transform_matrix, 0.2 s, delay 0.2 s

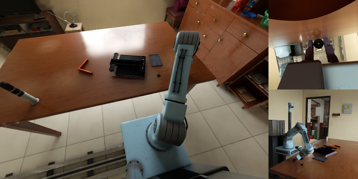R 444 -358 16, -74 -9 -67, 12 -99 0, 26. Base. Camera 7 168 624, 52 -13 -84, -24 -97 0
matrix: 0.663 0.116 -0.740 0.444 0.074 -0.993 -0.090 -0.358 -0.745 0.005 -0.667 0.016; gripper: 0.026
base: 0.000 0.000 0.000

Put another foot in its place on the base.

matrix: 0.669 0.120 -0.733 0.445 0.078 -0.993 -0.091 -0.355 -0.739 0.004 -0.674 0.029; gripper: 0.000
